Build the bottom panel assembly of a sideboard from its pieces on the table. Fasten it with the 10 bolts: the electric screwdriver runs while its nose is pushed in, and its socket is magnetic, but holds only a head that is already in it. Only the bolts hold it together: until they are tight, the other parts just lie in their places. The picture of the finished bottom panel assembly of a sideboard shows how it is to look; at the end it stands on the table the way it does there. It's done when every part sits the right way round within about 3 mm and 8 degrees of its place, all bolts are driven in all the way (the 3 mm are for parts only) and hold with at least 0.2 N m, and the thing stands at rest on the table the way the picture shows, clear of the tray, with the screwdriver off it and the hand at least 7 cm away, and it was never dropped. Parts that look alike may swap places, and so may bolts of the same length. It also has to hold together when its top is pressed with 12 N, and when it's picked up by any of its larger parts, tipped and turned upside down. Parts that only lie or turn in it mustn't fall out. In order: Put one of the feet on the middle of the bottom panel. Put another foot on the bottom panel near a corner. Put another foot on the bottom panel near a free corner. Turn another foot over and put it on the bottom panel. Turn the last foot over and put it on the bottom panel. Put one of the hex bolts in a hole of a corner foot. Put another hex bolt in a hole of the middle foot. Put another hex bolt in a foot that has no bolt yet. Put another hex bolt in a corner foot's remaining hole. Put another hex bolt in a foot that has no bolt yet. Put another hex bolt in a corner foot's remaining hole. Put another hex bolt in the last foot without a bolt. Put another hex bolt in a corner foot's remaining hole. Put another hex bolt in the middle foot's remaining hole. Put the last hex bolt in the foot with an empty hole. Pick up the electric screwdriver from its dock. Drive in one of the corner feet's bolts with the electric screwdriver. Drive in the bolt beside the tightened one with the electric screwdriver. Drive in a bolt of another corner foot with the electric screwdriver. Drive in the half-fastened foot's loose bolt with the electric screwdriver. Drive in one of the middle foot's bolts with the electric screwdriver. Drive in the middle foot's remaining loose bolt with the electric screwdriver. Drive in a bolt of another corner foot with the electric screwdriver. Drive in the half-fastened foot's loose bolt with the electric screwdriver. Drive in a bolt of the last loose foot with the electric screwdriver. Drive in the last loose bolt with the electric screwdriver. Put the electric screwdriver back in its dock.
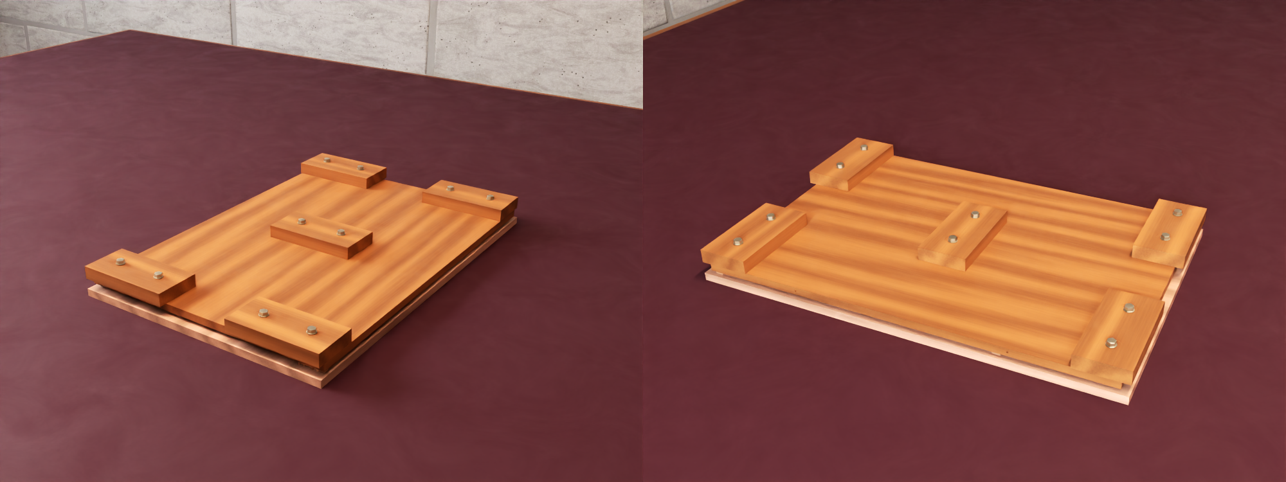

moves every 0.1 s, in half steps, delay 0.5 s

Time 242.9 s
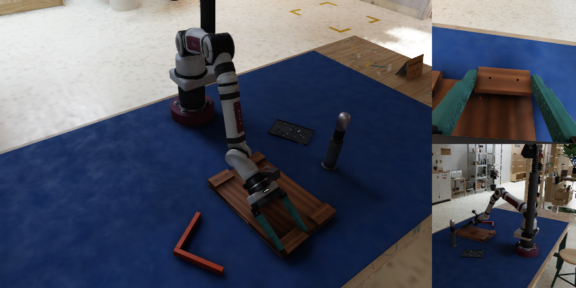C540 R546677365553550431420501440075

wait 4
R500502500498500499500
hold
R500502500498500499500
R500504500
R500504500
R500504500
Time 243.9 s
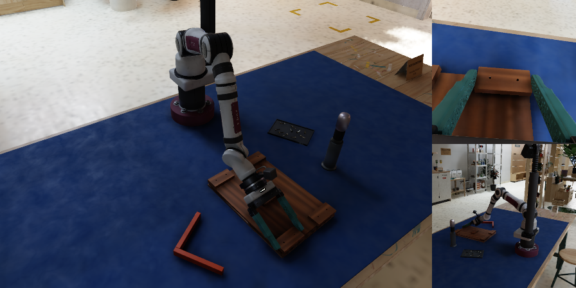C540 R544678366553550431420501440075

R500504500
hold
R500502500500500500514
hold
hold
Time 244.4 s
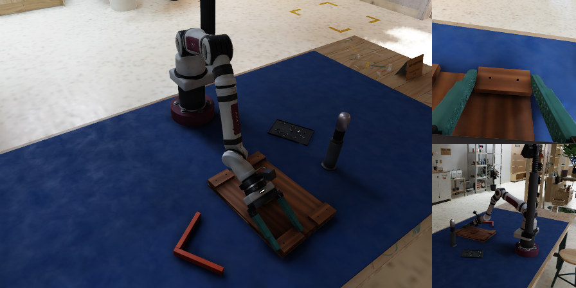C540 R544678366553549431420501440075

hold
hold
hold
hold
hold
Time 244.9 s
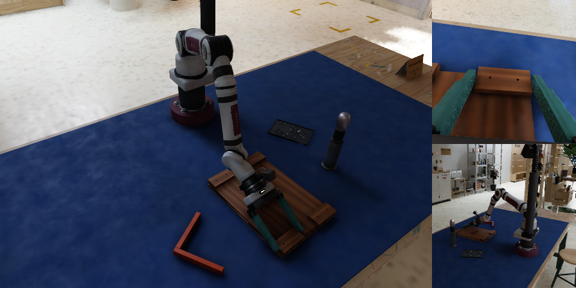C540 R544679366553549431420501440080

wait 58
R500490500
R500480500
R500478500
R500476503
R505460511503500502500
R509440519506498505500
R514424528508496506500
R517416535511494508460
R521412543515494511460
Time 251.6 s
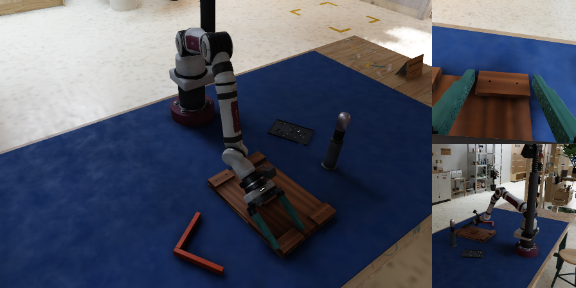C540 R544676366553548431420502440080

R525416548516494512460
R522428548513494512460
R520440544513492512461
R520446544515492511500
R517452545515494511500
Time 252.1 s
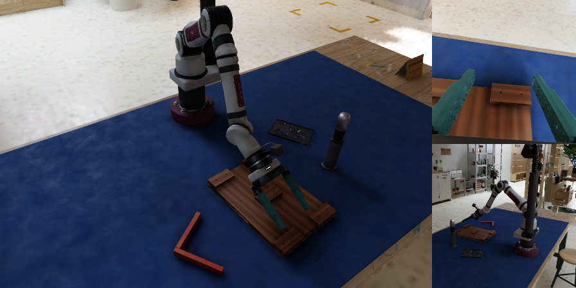C540 R547660371552554434421501438078

R514456545512496511500
R516458546513494512500
R519454559517492515500
R520450571520492520500
R521452583522490524500
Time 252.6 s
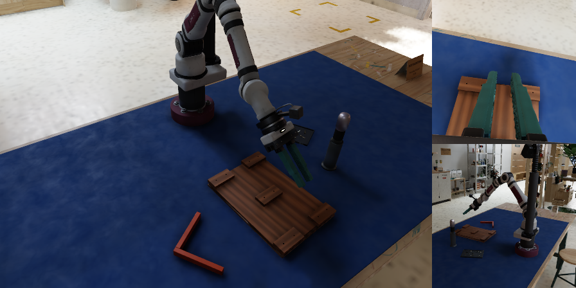C540 R552643382550566444424501435019

R522458588525490526500
R521468593525490526500
R521480597526488529500
R519492599526488529500
R517506599526488529500
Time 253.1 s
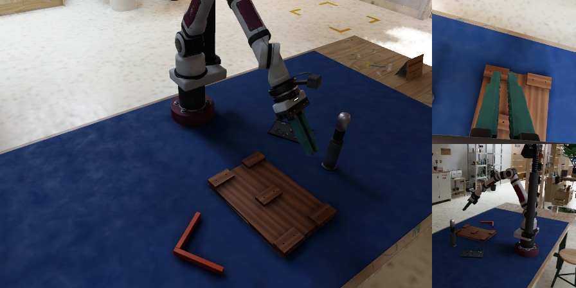C540 R557631395545577455428501431009

R515520598525488531500
R513530597523488529500
R511542593523488529500
R509552589522488528500
R506562584520490527500
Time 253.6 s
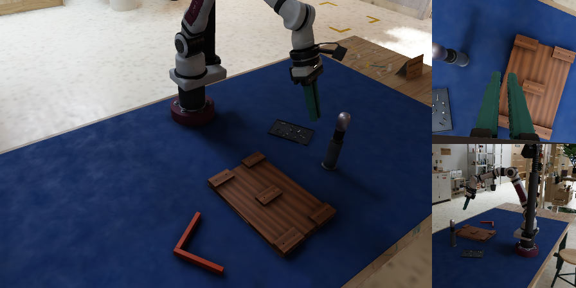C540 R563622421526594478435500424009

R505570578518490526500
R504576570517492525500
R502580566516492522500
R501582560515492521500
R500584554511494518500
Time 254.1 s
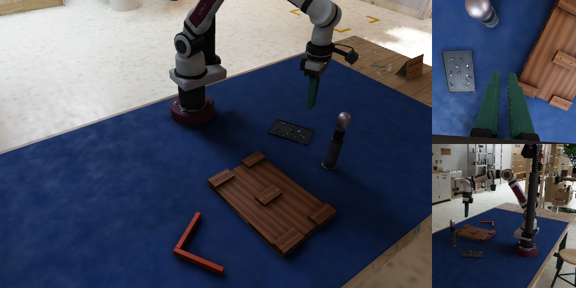C540 R566629442505600496443499418009

R499588549511494515500
R498590543509494514500
R500588534506496512500
R500580527504498508500
R501560518504498505500
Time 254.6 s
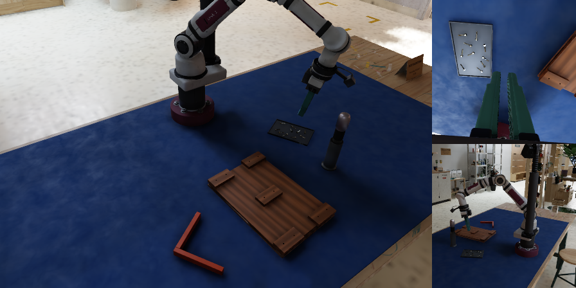C540 R567648461483598509449499414009

R502536511
R502516504
R500506500
hold
hold
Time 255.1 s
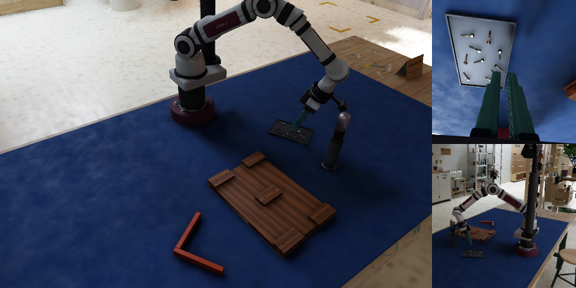C540 R567671472468594515454499411009

hold
hold
hold
hold
hold
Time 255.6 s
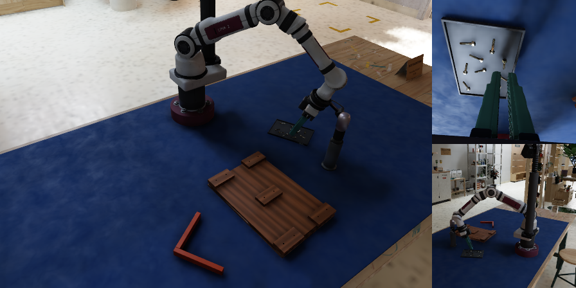C540 R567678474467593516454499411009

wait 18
R500502500
R503504500
R507510498502498501500
R512516494502496501500
R512520494
R510516497
R503512500
R501508498500498497500
R500506500
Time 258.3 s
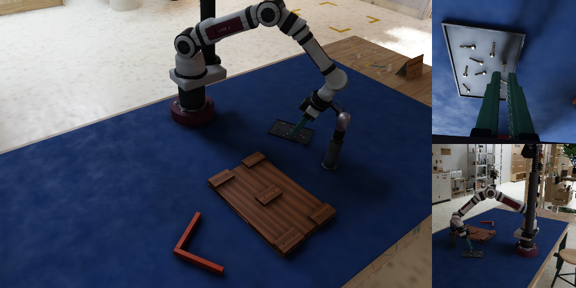C540 R568679474466593517455500411009

hold
R498504499500500500491
R498502499
hold
hold
